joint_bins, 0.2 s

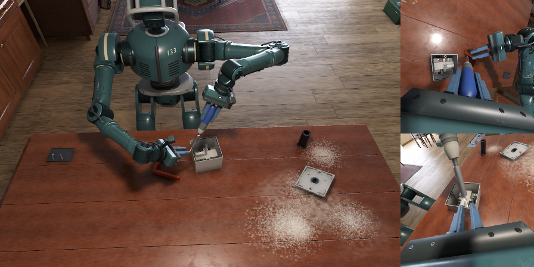R joints 71 6 -64 55 -66 85 -76, 486 97 177, -42 69 -58, 85 52 0, 14. L joints 114 66 -92 117 -69 73 52, 427 193 309, 26 -43 -86, -7 -90 42, 29. Torso joints 343. Base. Camera 1184 128 1121, -64 3 -77, 6 100 -1

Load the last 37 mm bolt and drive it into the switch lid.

128 129 128 130 128 128 129 32 128 128 128 129 128 128 129 0 128 128 139 128
